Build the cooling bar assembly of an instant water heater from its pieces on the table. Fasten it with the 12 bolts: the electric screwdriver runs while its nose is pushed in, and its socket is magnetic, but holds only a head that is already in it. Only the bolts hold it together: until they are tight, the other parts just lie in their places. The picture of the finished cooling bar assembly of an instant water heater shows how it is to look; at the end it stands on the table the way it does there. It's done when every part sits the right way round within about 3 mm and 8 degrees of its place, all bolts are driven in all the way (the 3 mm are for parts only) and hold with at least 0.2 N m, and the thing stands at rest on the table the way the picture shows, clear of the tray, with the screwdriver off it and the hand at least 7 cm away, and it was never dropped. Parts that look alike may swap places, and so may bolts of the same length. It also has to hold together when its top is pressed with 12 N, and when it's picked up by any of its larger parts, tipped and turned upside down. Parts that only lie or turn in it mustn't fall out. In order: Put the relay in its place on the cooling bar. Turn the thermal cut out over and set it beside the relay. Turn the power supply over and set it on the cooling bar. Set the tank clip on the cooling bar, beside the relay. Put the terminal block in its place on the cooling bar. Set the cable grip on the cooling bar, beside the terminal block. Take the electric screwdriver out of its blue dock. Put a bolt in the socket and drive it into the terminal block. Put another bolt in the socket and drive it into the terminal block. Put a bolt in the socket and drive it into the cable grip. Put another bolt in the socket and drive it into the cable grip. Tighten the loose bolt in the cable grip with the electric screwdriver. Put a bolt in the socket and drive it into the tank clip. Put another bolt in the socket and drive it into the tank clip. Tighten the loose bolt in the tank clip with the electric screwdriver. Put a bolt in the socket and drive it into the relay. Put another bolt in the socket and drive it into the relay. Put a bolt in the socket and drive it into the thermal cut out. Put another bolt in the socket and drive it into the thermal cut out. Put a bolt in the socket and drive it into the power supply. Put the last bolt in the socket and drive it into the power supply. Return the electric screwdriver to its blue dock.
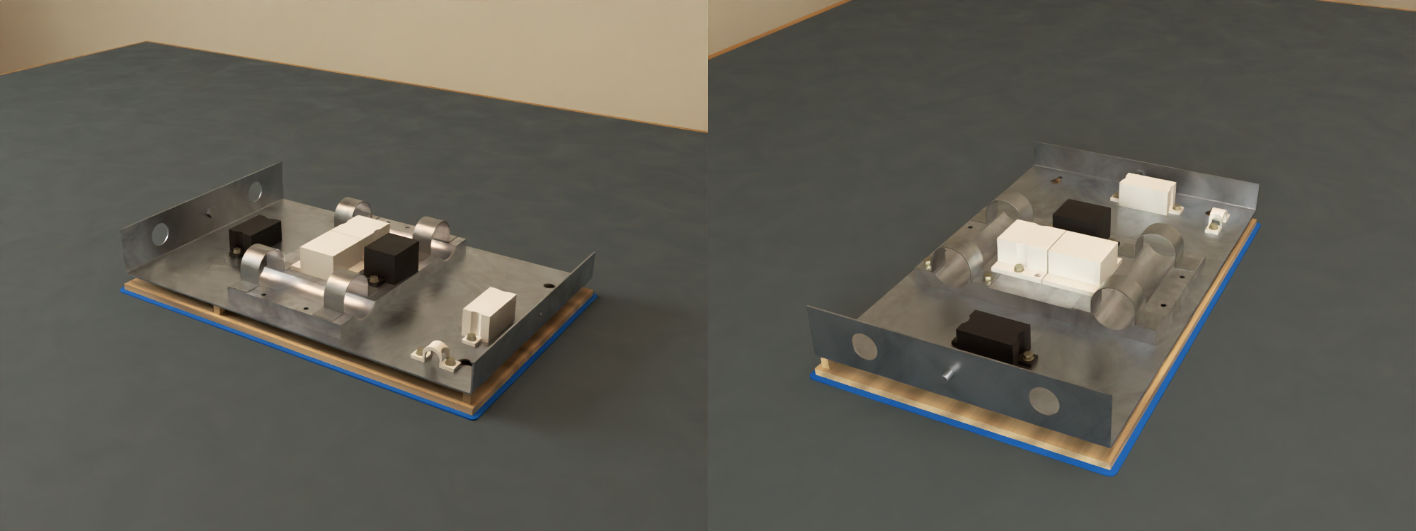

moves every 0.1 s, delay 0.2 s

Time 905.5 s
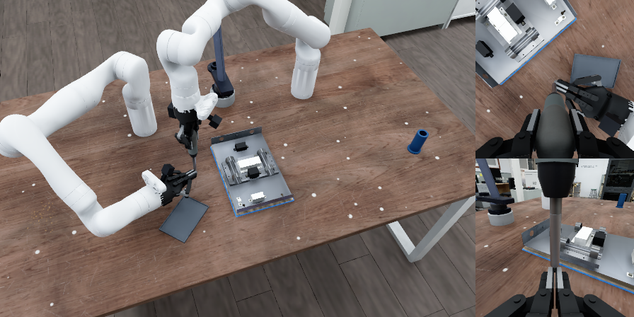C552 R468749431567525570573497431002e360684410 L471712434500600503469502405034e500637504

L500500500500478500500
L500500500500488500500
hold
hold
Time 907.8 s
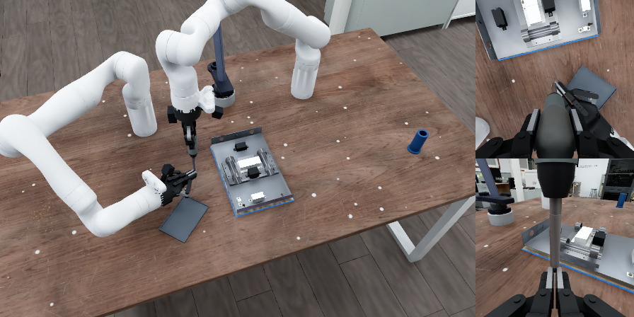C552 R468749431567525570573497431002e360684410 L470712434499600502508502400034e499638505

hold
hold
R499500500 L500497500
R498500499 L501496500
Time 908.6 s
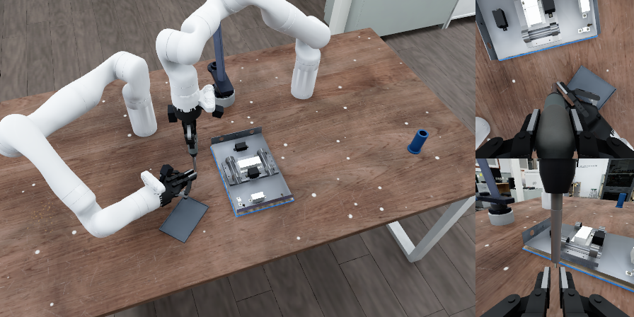C552 R467748430567525570573497431010e360684410 L470710435499600502508502400034e500638505

R486490484 L514496517e500484523
R481487482 L520500523
R480485479 L525505529
R480485478501500500540 L527509533
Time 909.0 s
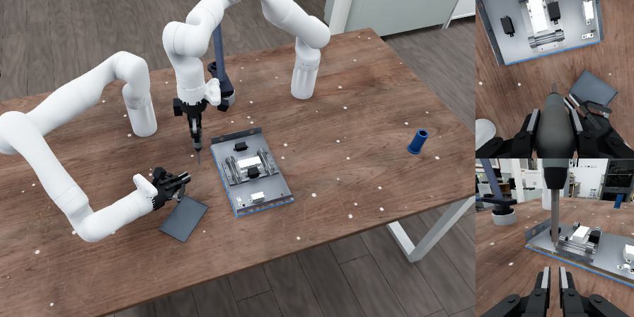C552 R461744424567525570573497431010e359682411 L476709441498600502508502400034e500631514

R482486478501500500540 L530512536
R483488480500499500540 L531513537
R487491486500499500538 L531514537
R491494491 L529515536e512484529
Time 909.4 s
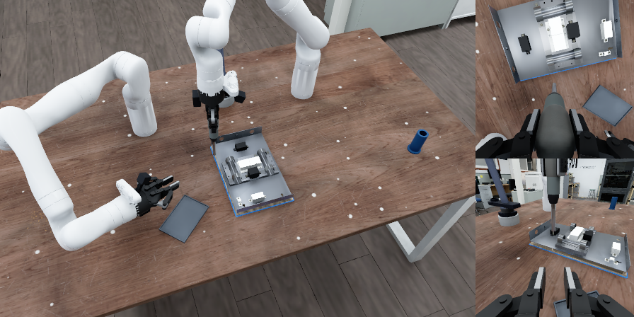C552 R453739416567525570572498431033e358680412 L487714454498600502508502400034e504623525

R496498495 L525513531
L520511524
L514508517
L509506512
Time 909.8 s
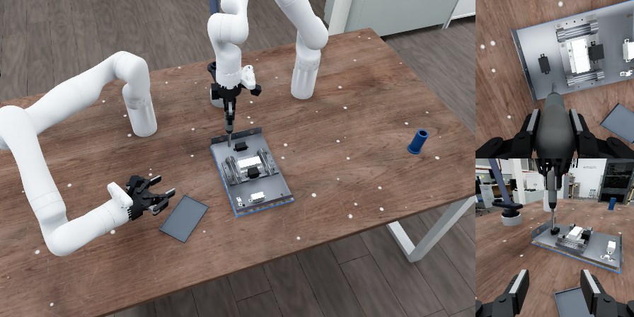C552 R450737412567525570573497431060e358679412 L498720467498600502508502400034e510615538

L504502506
hold
hold
hold
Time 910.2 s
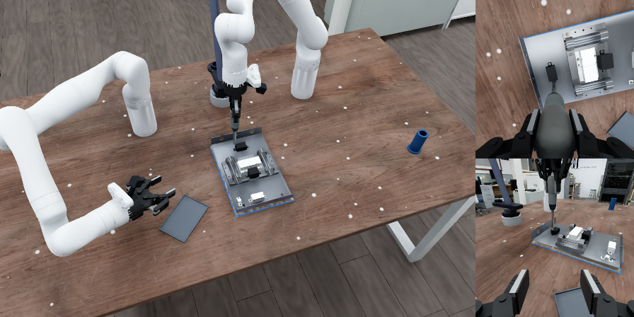C552 R450737412567525570573498431060e358680412 L502722471499600502508502400034e513612541

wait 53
L501501500
L501503500
L501507500
L501509501
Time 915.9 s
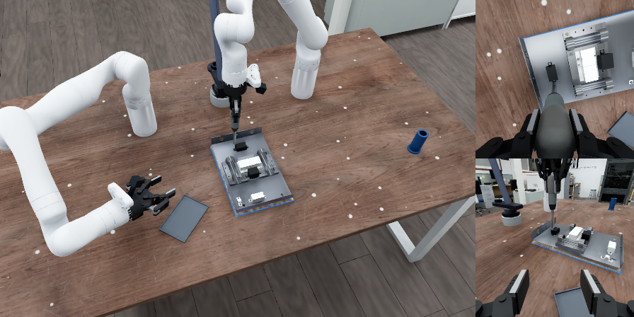C552 R450737412567525570573498431060e358680412 L502722471499600502508502400034e513612541

L501509501
L501506499
L501504500
L500503500
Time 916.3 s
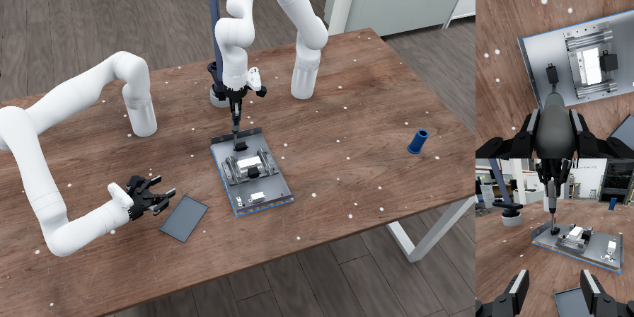C552 R450737412567525570573498431060e358680412 L502726472499600502508502400034e511613540

L499503501
L499504501
L500504501
L500504500
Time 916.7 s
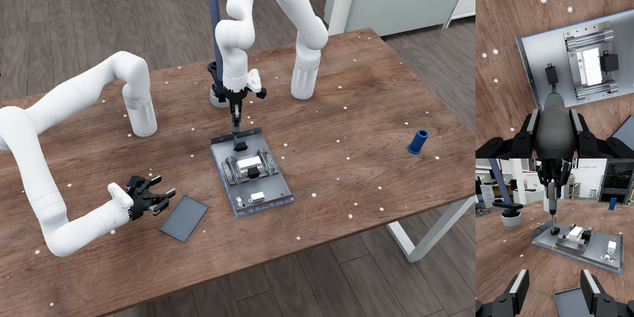C552 R450737412567525570573498431060e358680412 L502727471499600502508502400034e511614540

hold
hold
hold
L500499500500500499500
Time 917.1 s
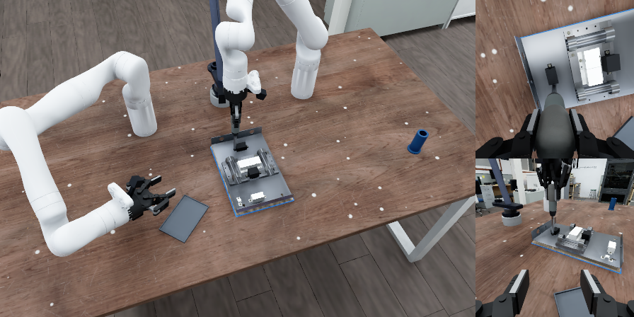C552 R450737412567525570573498431060e358680412 L502729472499600502508502400034e511614539

hold
hold
hold
hold
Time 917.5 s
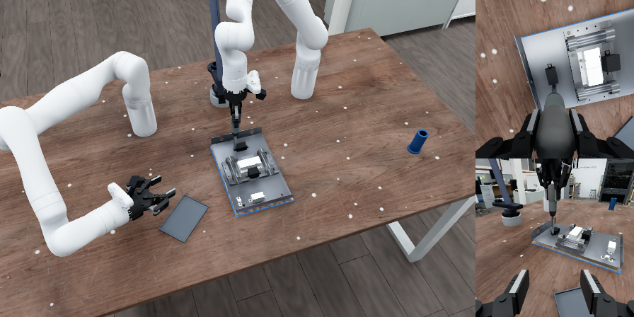C552 R450737412567525570573498431060e358680412 L502729472499600502508502400034e510614539

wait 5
L500500500
L500501500
hold
L500501501
hold
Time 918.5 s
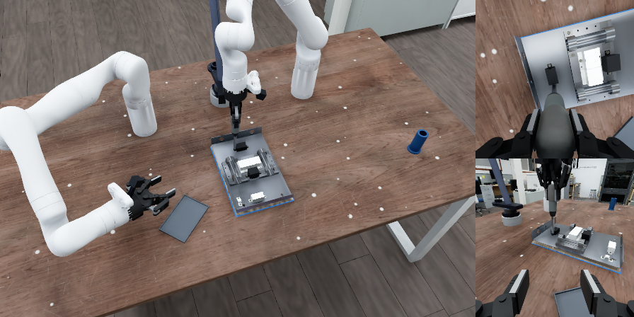C552 R450737412567525570573498431060e358680412 L502729472499600502508502400034e510614539

hold
hold
hold
hold
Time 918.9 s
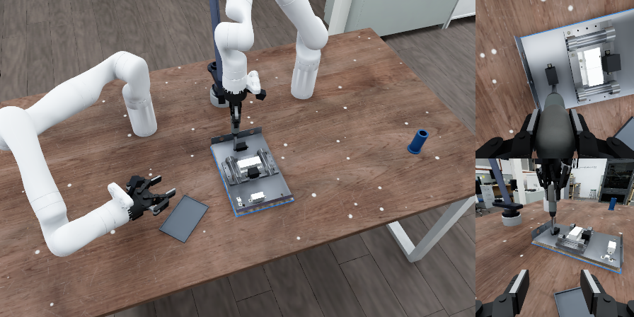C552 R450737412567525570573498431060e358680412 L502729472499600502508502400034e510614540

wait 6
L501501500
L501503500
L501504500
L500505500
L500505500
hold
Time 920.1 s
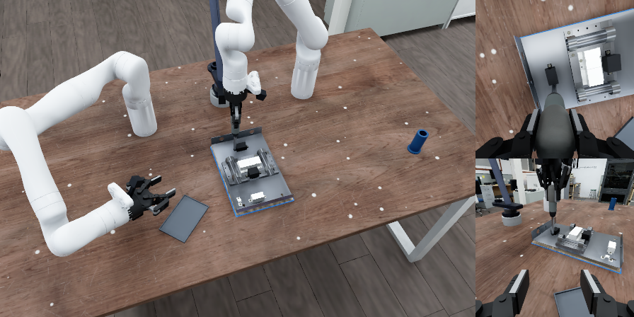C552 R450737412567525570573498431060e358680412 L502729472499600502508502400034e510614539

hold
hold
hold
L501504500
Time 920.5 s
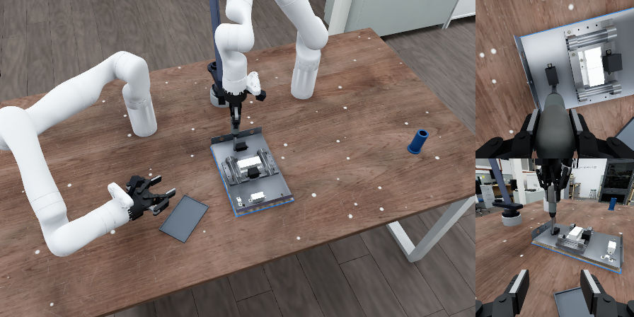C552 R450737412567525570573498431060e358680412 L502730472499600502508502400034e510614539

hold
hold
hold
hold
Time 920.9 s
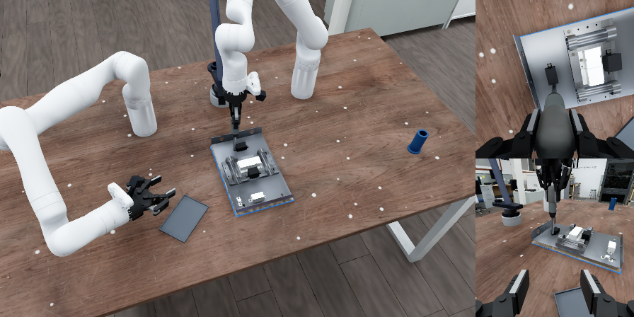C552 R450737412567525570573498431060e358680412 L502730471499600502508502400034e510614539

hold
hold
L500504500
hold
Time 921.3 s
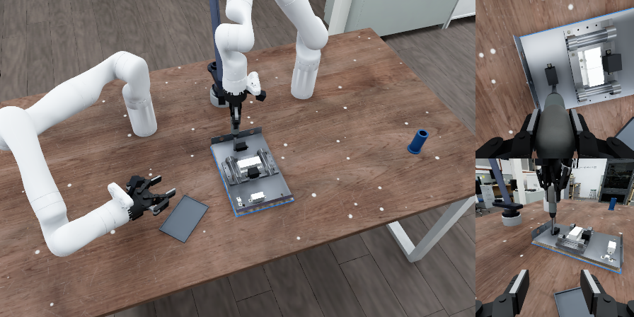C552 R450737412567525570573498431060e358680412 L502730472499600502508502400034e510614539

L500504501
hold
L501504501
hold
